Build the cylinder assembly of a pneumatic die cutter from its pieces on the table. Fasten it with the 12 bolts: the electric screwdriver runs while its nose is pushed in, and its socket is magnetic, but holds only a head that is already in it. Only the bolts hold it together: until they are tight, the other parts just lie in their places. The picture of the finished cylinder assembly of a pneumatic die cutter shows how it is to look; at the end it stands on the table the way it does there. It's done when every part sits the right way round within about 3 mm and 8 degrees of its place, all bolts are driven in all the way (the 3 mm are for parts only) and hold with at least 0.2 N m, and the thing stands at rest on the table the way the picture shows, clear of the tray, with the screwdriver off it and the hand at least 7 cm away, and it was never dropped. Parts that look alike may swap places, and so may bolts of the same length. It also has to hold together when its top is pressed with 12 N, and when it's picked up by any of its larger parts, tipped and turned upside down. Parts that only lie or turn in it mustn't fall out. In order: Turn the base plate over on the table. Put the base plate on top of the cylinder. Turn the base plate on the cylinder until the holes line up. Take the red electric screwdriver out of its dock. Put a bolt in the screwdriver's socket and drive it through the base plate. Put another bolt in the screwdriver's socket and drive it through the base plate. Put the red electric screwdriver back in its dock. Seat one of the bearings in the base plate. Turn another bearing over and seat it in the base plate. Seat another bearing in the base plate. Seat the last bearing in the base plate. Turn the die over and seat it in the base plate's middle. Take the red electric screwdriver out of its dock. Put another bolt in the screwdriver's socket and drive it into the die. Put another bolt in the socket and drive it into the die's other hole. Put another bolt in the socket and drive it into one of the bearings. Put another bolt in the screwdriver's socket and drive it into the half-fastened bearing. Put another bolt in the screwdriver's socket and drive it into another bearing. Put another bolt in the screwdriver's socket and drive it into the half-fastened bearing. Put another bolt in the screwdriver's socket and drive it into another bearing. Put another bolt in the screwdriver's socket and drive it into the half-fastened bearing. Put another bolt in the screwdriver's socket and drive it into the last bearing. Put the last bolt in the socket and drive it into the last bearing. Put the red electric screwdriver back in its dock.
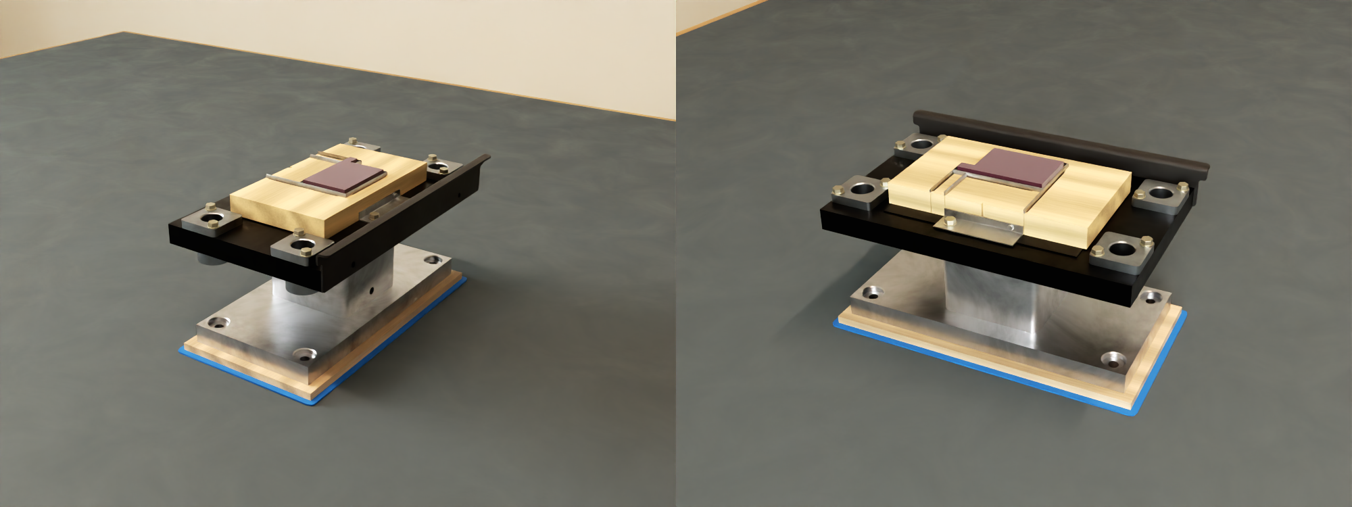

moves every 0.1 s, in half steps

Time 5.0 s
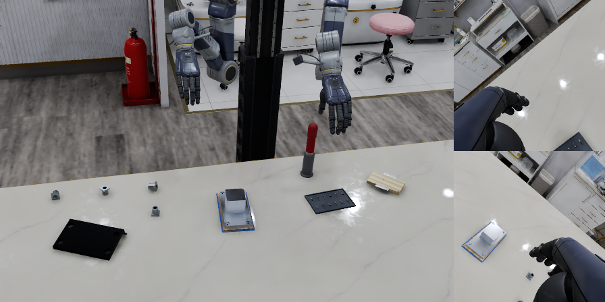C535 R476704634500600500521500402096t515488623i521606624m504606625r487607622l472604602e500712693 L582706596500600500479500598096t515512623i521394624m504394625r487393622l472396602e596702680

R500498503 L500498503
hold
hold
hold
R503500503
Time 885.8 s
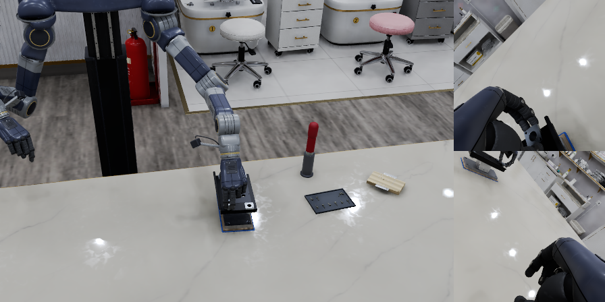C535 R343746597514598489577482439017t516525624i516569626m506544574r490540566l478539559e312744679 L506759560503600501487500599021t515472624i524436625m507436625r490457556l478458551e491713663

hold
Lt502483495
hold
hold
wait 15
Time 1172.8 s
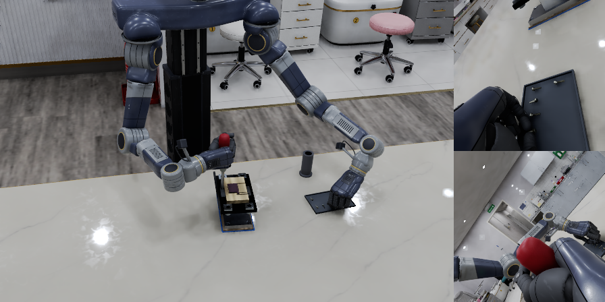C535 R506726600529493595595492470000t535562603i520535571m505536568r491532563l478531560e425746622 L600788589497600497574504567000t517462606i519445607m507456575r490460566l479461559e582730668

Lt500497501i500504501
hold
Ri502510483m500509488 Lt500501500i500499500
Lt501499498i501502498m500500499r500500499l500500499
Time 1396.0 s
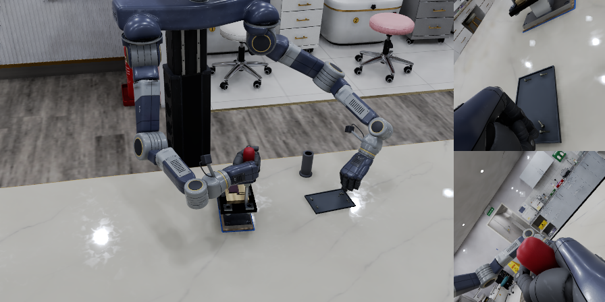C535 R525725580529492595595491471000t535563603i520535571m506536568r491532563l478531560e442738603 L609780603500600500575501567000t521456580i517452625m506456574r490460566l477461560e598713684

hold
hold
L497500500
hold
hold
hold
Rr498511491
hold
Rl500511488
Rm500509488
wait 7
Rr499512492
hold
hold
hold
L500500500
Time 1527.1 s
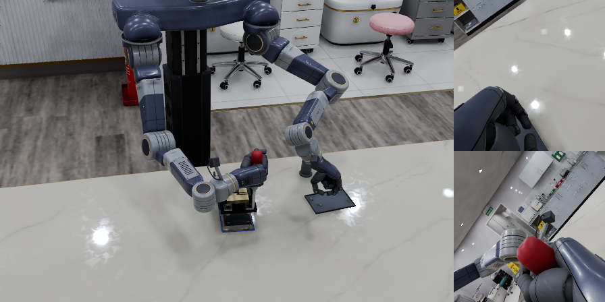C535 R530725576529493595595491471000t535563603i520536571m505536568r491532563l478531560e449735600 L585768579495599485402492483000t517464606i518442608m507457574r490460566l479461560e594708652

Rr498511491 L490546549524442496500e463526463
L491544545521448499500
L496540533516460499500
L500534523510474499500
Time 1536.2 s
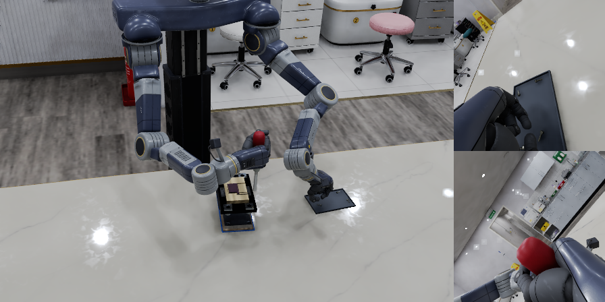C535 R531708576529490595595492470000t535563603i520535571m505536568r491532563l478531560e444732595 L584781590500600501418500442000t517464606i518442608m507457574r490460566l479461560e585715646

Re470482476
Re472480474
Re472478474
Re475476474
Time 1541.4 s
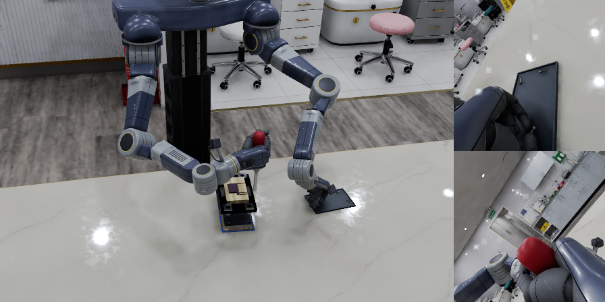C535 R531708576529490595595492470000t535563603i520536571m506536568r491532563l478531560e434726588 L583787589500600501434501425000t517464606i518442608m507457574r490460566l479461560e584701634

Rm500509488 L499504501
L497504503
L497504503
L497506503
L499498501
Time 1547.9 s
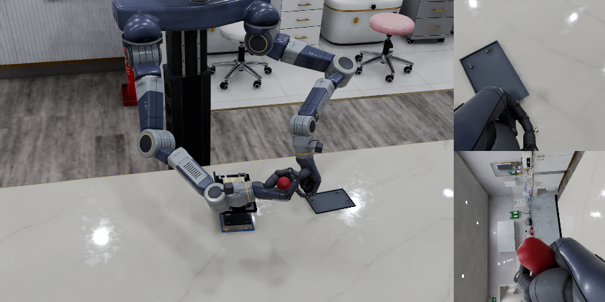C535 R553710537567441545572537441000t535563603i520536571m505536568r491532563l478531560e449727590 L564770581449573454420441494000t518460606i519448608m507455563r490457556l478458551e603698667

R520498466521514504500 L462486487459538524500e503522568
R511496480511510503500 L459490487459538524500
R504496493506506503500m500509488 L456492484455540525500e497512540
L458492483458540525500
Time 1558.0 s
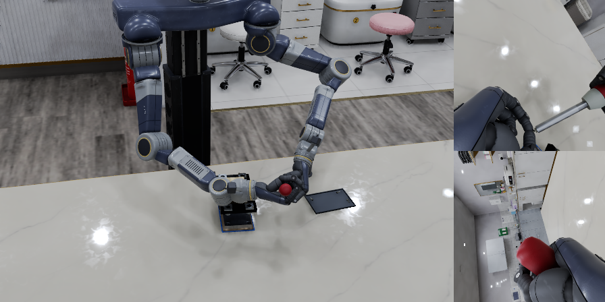C535 R557721544576443532562548438000t535563603i520536571m506536568r491532563l478531560e446735599 L547760568416526453447440560000t518460607i519448608m507455563r489457556l478458551e601706678

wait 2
Rr499511492
Rm499509488
L497498500
hold
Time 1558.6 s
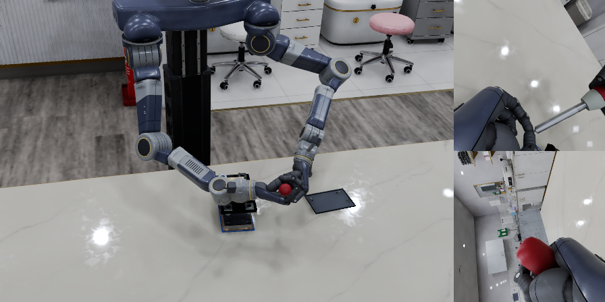C535 R557721544576443531561549438000t535563603i520536571m505536568r491532563l478531560e445736600 L547759568416526453447440560000t517460607i519448608m507455563r489457556l478458551e601706678

Rm500509488
hold
R499496501
hold
hold
hold
Rr499511491
hold
hold
hold
Rm501509488
Li504517485
hold
hold
Rr499512492
Rm500509488
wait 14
Rm499509488
Rl500509489
hold
hold
Rm500509488
hold
hold
hold
hold
hold
hold
Rm501509488
hold
hold
Lt502488493i503515487
Lt501495497i501507495
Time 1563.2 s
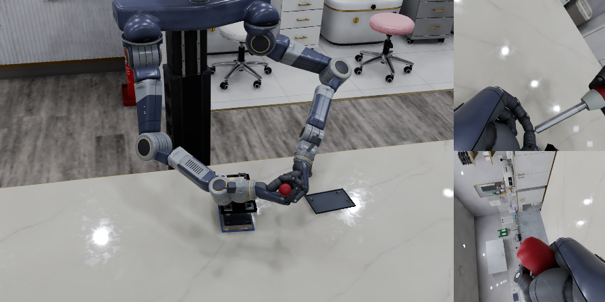C535 R557721544576443531561549438000t535563603i520536571m506536568r491532563l478531560e446736600 L547759568416526453447440560000t518460607i519448608m507455563r489457556l478458551e601706678

Rm500509488 Lt500501500i500499500
Rr498511491 Lt500502500i500498500
Lt500503500i500496500
Lt500505500i500495500
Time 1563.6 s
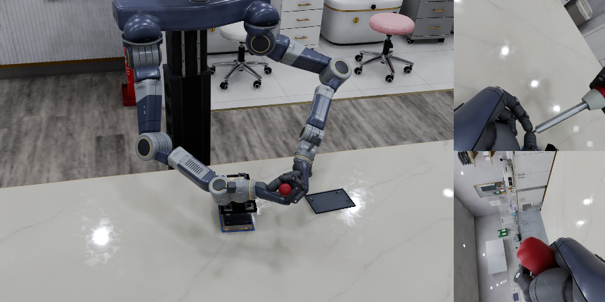C535 R557721544576443531561549438000t535563603i520535571m506536568r490532563l478531560e445736599 L547760568416526453447440560000t518462607i519445608m507455563r489457556l478458551e601706678

Lt500507500i499492500m500501504r500502503l501502502
Lt500505500m500502507r500501503l500501502
Lm500502507r501502506l500501504
Lm499500506l500501503
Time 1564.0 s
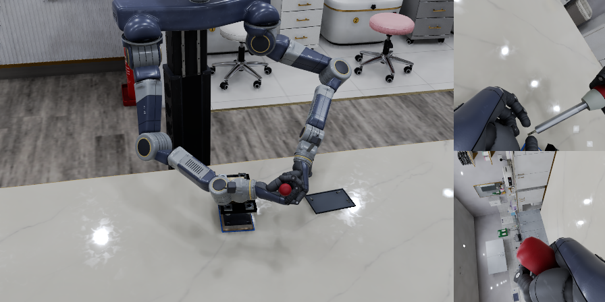C535 R557721544576443531561549438000t535563603i520535571m506536568r490532563l478531560e445736600 L547760568416526453447440560005t518468606i518438608m507457570r490459561l478459554e601706678

Lm499500505r500500504l501502504
Rr499512492 Lr500500502l501502503
Lm500500502r500500502l501501503
R497494500
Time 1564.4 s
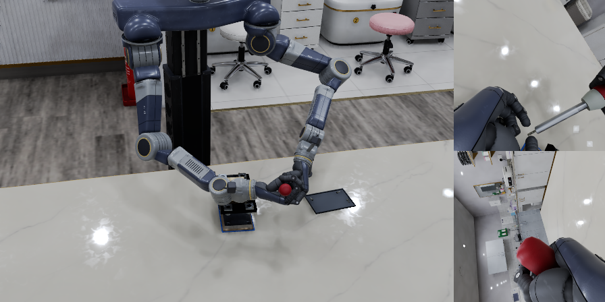C535 R557721544576443531561549438000t535563603i520536571m506536568r491532563l478531560e445736600 L547760568416526453447440560006t518468607i518438608m506457574r490459564l479462558e601706678

R497492497 Lr500500502
R497488497499498501500 L497500503r500501501l500499501
R493484499497496503500 L499502507r500501501
R484478510496494507500 L501502513499502499500
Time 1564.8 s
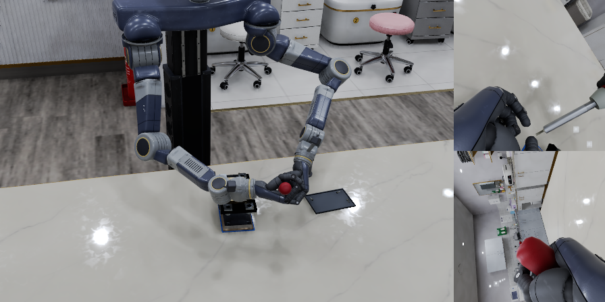C535 R556719543576445533562549439000t535563603i520536571m506536568r491532563l478531560e445735598 L547760569416526453447440561006t518468607i518438608m506457574r490460566l479461559e601706679

R476472527494492508500m499509488 L503498517497508497500e500498511
R467472547491486511500 L510490524496516493500
R460472562489482517500 L515478530492526489500
R455470573486478520500m500509488e435492489 L520462537487538484500
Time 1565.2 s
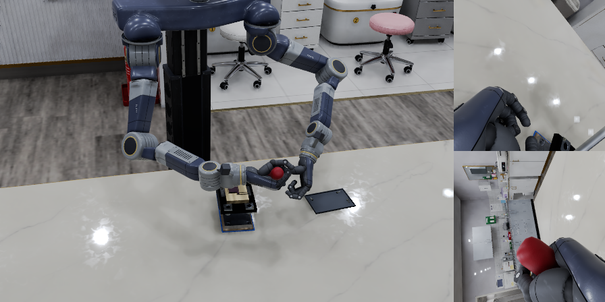C535 R549713554577455545563551442000t535563603i520536571m505536568r491532563l478531560e435735598 L550757575411529464454446571006t518468607i518438608m506457574r490460566l479461559e600709686

R450468580486476520500 L525448542483546480500
R453470578486476520500e441482486 L528444542482550479500
R456470575486478520500 L527448538483550480500
R452472576483476514500 L528448537483550480500e513476487
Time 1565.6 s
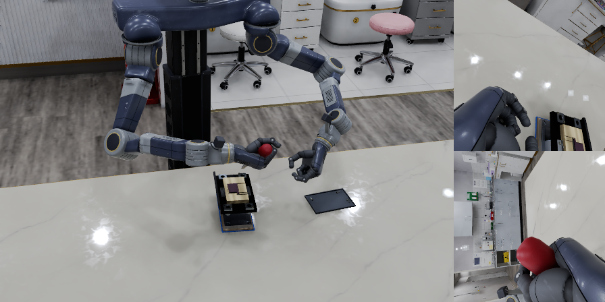C535 R539708571574471561565555447000t535563603i520536571m505536568r491532563l478531560e422732596 L556746585409540493476462590006t518468607i518438608m506457574r490460566l479461559e599710691

R445480583482476507500e458496511 L528444537482552479500
R442492583479476496500 L528444537482552479500
R442502578477476486500 L525446537483550480500
R443508571475476477500e489536562 L525444540484550479500
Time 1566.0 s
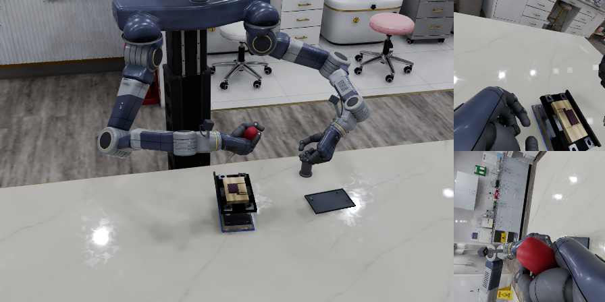C535 R527707589561478576576543451000t535563603i520536571m505536568r491532563l478531560e415735603 L563735594419555520508477597006t518468607i518438608m506457574r490460566l479461559e602703688

R443510568475478472500m501509488 L523442542484552479500
R439508569473476467500 L520444540483550480500e517454477
R436510572472476466500 L515452535483546480500
R433512569473476467500e508524568 L500468528479542479500
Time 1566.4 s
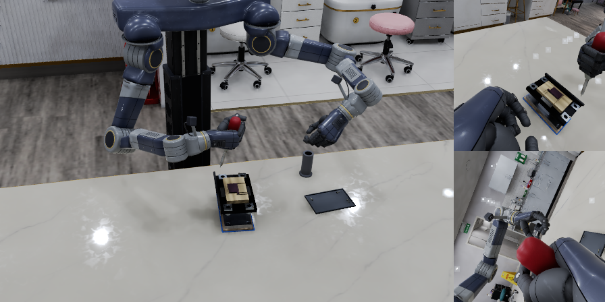C535 R514710604544482588590515458000t535563603i520536571m506536568r491532563l478531560e415744620 L568724602440571537539486591006t518468607i518438608m506457574r490460566l479461559e606694684

R435512565476478470500 L479488518472536477500
R446516554479480476500m500509488 L456514504468528479500
R460522542483484480500r499511491 L439536493462518482500
R476526527490490487500e511506528 L431550487456514482500e484544518
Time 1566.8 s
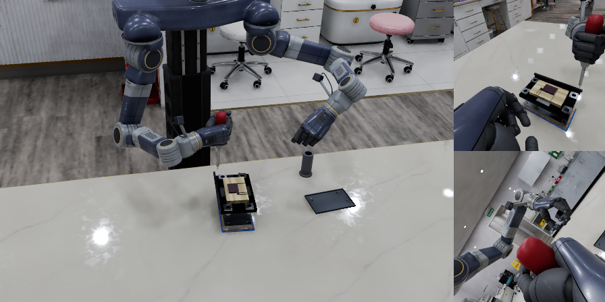C535 R503714615531488594595495469000t535563603i520536571m506536568r491532563l478531560e419747634 L559730602458587526555502584006t518468607i518438608m506457574r490460566l479461559e605697685

R487524516494494494500 L428554484452512480500
R493518510 L425556481453512482500
R496510504 L425554481456512482500e475554514
R499504501 L428552484458510483500
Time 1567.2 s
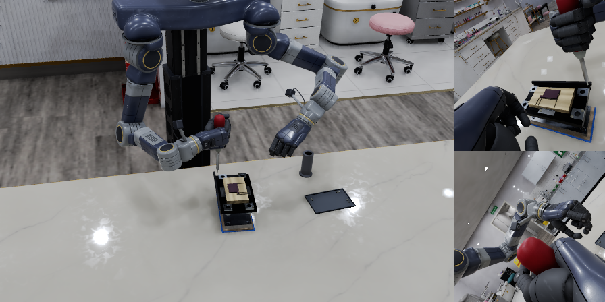C535 R502718616529489595595493470000t535563603i520536571m506536568r491532563l478531560e421748637 L544742597473596497564520574006t518468607i518438608m506457574r490460566l479461559e600708688

L432546489462508484500
R497500503496500499500r499512492 L448534493472506489500e482534507
L467520496482504493500
L484510499492502497500
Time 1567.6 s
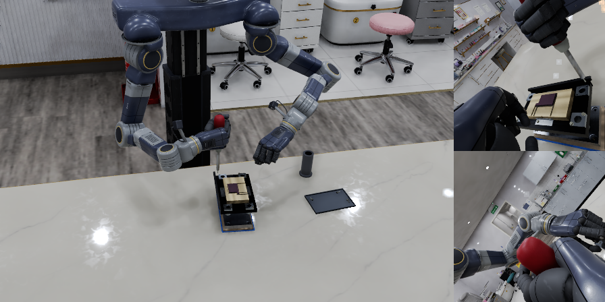C535 R502718616529490595595492471000t535563603i520536571m506536568r491532563l478531560e420748636 L534749594479596480569529567006t518468607i518438608m506457574r490460566l479461559e596716690

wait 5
Rl501509489
Rm499509488
L499498501
hold
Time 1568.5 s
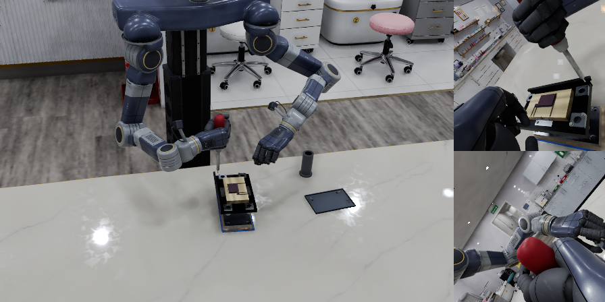C535 R502718616529490595595492471000t535563603i520536571m505536568r491532563l478531560e420748636 L534749594479596480569529567006t518468607i518438608m506457574r490460566l479461559e595716690

hold
Rm500509488
hold
hold
Rl500509489
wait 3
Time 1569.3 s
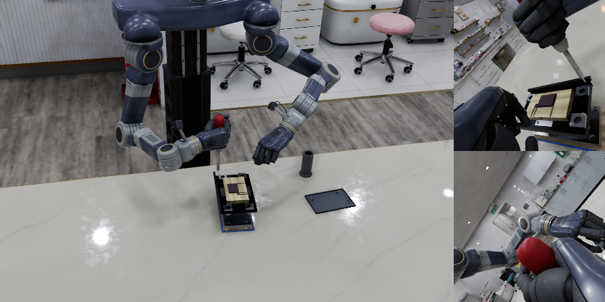C535 R502718616529490595595492471000t535563603i520536571m506536568r491532563l478531560e420748636 L534749594479596480569529567006t518468607i518438608m506457574r490460566l479461559e595716690

Rm501509488
hold
hold
hold
hold
Ri501510484
Rm500509488
hold
hold
Rr499511491
Ri503510484
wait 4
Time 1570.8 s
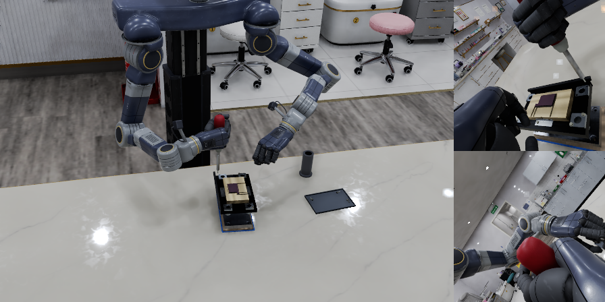C535 R502718616529490595595492471000t535563603i520536571m506536568r491532563l478531560e420748636 L534749594479596480569529567006t518468607i518438608m506457574r490460566l479461559e595716690

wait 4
Rm499509488
hold
Rr499512492
hold
Rm500509488
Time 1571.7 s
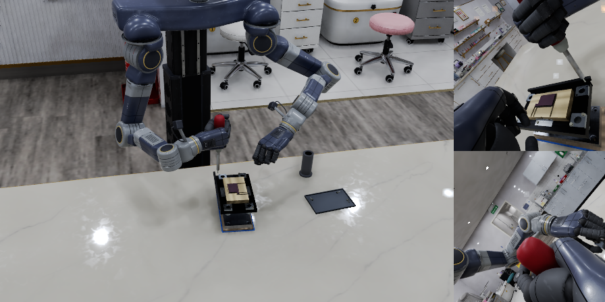C535 R502718616529490595595492471000t535563603i520536571m505536568r491532563l478531560e420748636 L534749594479596480569529567006t518468607i518438608m506457574r490460566l479461559e595716690

hold
hold
hold
hold
hold
hold
Rm501509488
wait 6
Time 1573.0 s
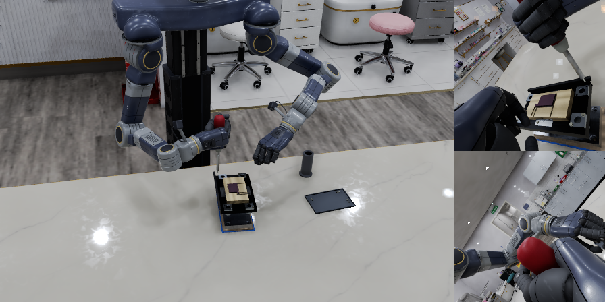C535 R502718616529490595595492471000t535563603i520536571m506536568r491532563l478531560e420748636 L534749594479596480569529567006t518468607i518438608m506457574r490460566l479461559e595716690

Rm500509488
Rr498511491
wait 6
Rr499512492
hold
hold
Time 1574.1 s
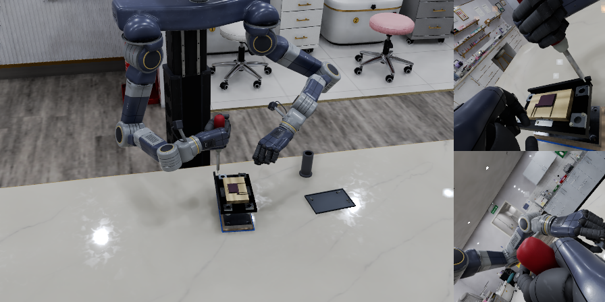C535 R502718616529490595595492471000t535563603i520536571m506536568r491532563l478531560e420748636 L534749594479596480569529567006t518468607i518438608m506457574r490460566l479461559e595716690

hold
Rm499509488
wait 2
R500500503
R503502503m500509488
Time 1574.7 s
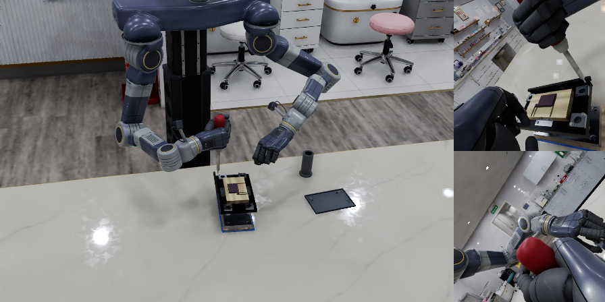C535 R503719616529490595595492471000t535563603i520536571m505536568r491532563l478531560e421748636 L534749594479596480569529567006t518468607i518438608m506457574r490460566l479461559e595716690

R504504504
R504504504
hold
hold
Rm501509488
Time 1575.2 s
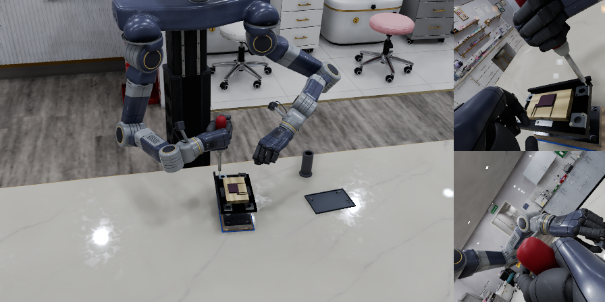C535 R504719616529490595595492471000t535563603i520536571m505536568r491532563l478531560e421748636 L534749594479596480569529567006t518468607i518438608m506457574r490460566l479461559e595716690

hold
hold
hold
hold
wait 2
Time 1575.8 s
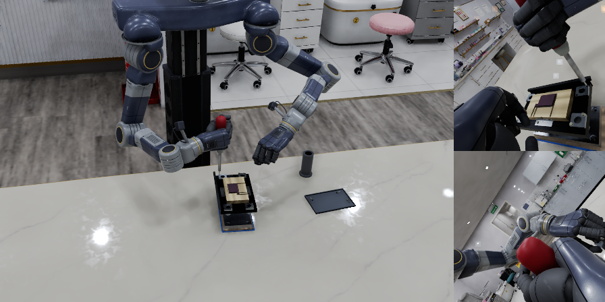C535 R504719616529490595595492470000t535563603i520536571m506536568r491532563l478531560e421748636 L534749594479596480569529567006t518468607i518438608m506457574r490460566l479461559e595716690

Rr499511491
Rm500509488
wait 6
Rr499512492
hold
hold
